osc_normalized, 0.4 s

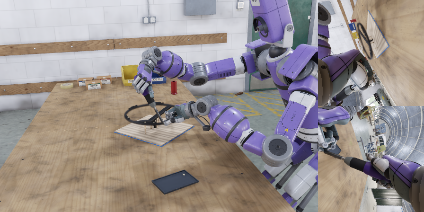R 715 10 286, 65 24 -72, -15 97 19, 0, tips 66 95 79, 21 36 82, 5 28 66, -12 25 53. L 603 22 159, 91 -11 -40, 18 97 14, 0, tips 18 -41 106, 19 -50 107, 7 -45 63, -10 -43 56. Base. Camera 775 1213 646, -13 -94 -32, -99 15 -4

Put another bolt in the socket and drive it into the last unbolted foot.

[-0.003, 0.003, 0.000, 0.000, 0.000, 0.000, 1.00, 0.000, 0.000, 0.000, 0.000, 0.000, 0.000, 0.000, 0.000, 0.000, 0.000, 0.000, 0.000, 0.000, 0.000, 0.000, 0.000, 0.000, 0.000, 0.91, -0.012, 0.093, 0.033, -0.014, -0.100, 0.027, 0.000, 0.009, 0.037, 0.000, 0.008, 0.045, 0.000, 0.000, 0.000]
